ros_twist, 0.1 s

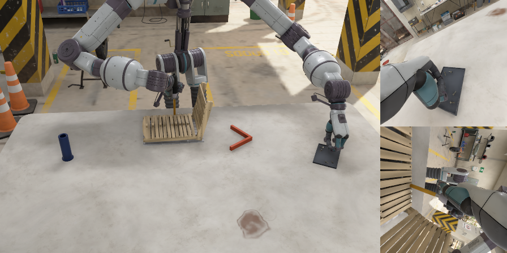R 298 -139 156, 7 89 -44, -99 1 -14, 0, tips 86 117 98, 31 59 101, 7 49 87. L 826 284 31, -9 -9 -99, -97 21 7, 0, tips 24 -51 133, 28 -66 135, 9 -55 84. Base. Camera 1711 -815 966, -75 37 -54, 44 90 0

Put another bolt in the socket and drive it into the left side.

right_twist: {linear: {x: -0.004, y: -0.008, z: 0.018}, angular: {x: 0.05, y: -0.01, z: 0.01}}
right_gripper: {position: 0.000}
right_thumb: {thumb_x: 0.000, thumb_y: 0.000, thumb_z: 0.000}
right_index: {index_x: 0.000, index_y: 0.000, index_z: 0.000}
right_middle: {middle_x: 0.000, middle_y: 0.000, middle_z: 0.000}
left_twist: {linear: {x: -0.024, y: -0.066, z: 0.081}, angular: {x: -0.02, y: -0.14, z: -0.22}}
left_gripper: {position: 0.000}
left_thumb: {thumb_x: 0.000, thumb_y: 0.000, thumb_z: 0.000}
left_index: {index_x: 0.000, index_y: 0.000, index_z: 0.000}
left_middle: {middle_x: 0.000, middle_y: 0.000, middle_z: 0.000}
cmd_vel: {linear: {x: 0.000, y: 0.000}, angular: {z: 0.00}}
